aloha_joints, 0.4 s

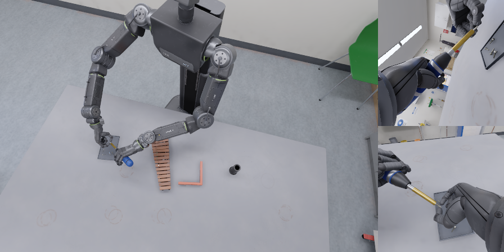R joints 48 33 -64 65 81 -41 35, 600 -129 71, -22 63 -74, 96 -1 -29, 1, tips 15 29 90, 15 50 91, 5 36 61, -8 34 54, -18 33 49. L joints 33 11 -53 68 -41 -19 47, 655 -4 104, 74 0 -67, -52 65 -56, 0, tips 14 -47 101, 18 -59 103, 4 -34 103, -10 -49 102, -22 -47 90. Torso joints 780. Base. Camera 698 381 1137, -36 -17 -92, -53 85 5
[0.584, 0.193, -0.930, 1.193, -0.722, -0.334, 0.828, 0.00, 0.014, -0.047, 0.101, 0.018, -0.059, 0.103, 0.004, -0.034, 0.103, -0.010, -0.049, 0.102, -0.022, -0.047, 0.090, 0.839, 0.581, -1.116, 1.142, 1.409, -0.714, 0.610, 0.02, 0.015, 0.029, 0.090, 0.015, 0.050, 0.091, 0.005, 0.036, 0.061, -0.008, 0.034, 0.054, -0.018, 0.033, 0.049, 0.780, 0.000, 0.000, 0.000]

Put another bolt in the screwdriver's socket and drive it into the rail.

[0.668, 0.349, -1.051, 1.375, -0.500, -0.436, 0.717, 0.00, 0.014, -0.060, 0.094, 0.018, -0.057, 0.103, 0.005, -0.028, 0.099, -0.010, -0.049, 0.102, -0.023, -0.048, 0.090, 0.824, 0.621, -1.103, 1.193, 1.402, -0.691, 0.609, 0.03, 0.015, 0.028, 0.090, 0.015, 0.051, 0.091, 0.005, 0.037, 0.062, -0.008, 0.033, 0.055, -0.018, 0.033, 0.050, 0.780, 0.000, 0.000, 0.000]
